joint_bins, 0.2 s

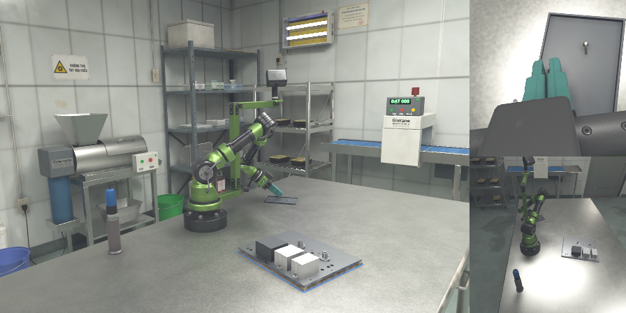R joints -58 55 55 120 -141 93 112, 37 453 787, 57 50 -65, 66 -75 0, 6. Camera 948 -901 1259, -65 74 -18, 75 66 -2

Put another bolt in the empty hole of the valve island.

134 118 133 130 140 129 119 0
